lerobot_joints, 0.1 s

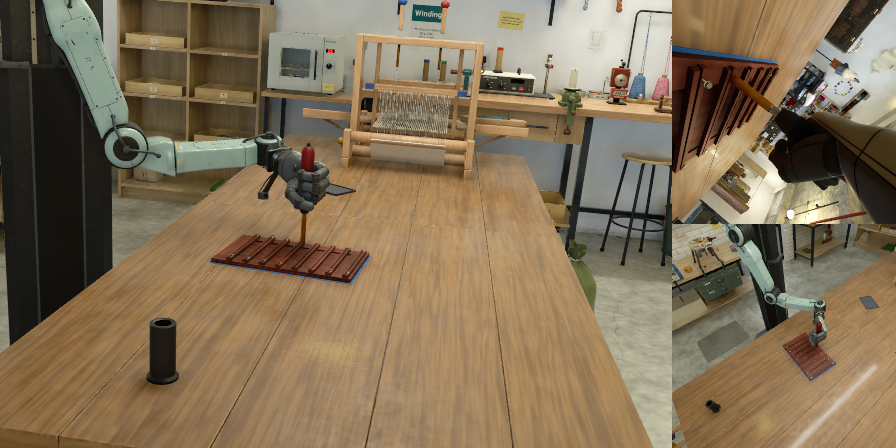R joints -85 14 80 -82 -79 -9, 381 461 147, 86 -51 -7, 50 86 -11, 0, tips 44 78 122, 27 51 78, 7 49 78, -13 43 74. Torso joints 640. Base. Camera 1913 -158 566, -87 40 -28, 40 91 7
{"j1.pos": -84.5, "j2.pos": 13.8, "j3.pos": 80.5, "j4.pos": -81.9, "j5.pos": -78.8, "j6.pos": -8.6, "grip.pos": 0, "thumb_x.pos": 44.1, "thumb_y.pos": 77.8, "thumb_z.pos": 121.9, "index_x.pos": 27.3, "index_y.pos": 50.6, "index_z.pos": 78.0, "middle_x.pos": 7.2, "middle_y.pos": 48.6, "middle_z.pos": 77.8, "ring_x.pos": -13.2, "ring_y.pos": 43.1, "ring_z.pos": 73.9, "t1.pos": 639.9, "forward.pos": 0.0, "left.pos": 0.0, "turn_left.pos": 0.0}

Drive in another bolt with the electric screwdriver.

{"j1.pos": -85.4, "j2.pos": 12.8, "j3.pos": 80.7, "j4.pos": -84.6, "j5.pos": -79.1, "j6.pos": -5.8, "grip.pos": 0, "thumb_x.pos": 41.2, "thumb_y.pos": 83.5, "thumb_z.pos": 117.9, "index_x.pos": 28.4, "index_y.pos": 54.6, "index_z.pos": 66.0, "middle_x.pos": 7.6, "middle_y.pos": 49.6, "middle_z.pos": 72.7, "ring_x.pos": -14.0, "ring_y.pos": 50.1, "ring_z.pos": 62.7, "t1.pos": 639.7, "forward.pos": 0.1, "left.pos": 0.0, "turn_left.pos": 0.0}
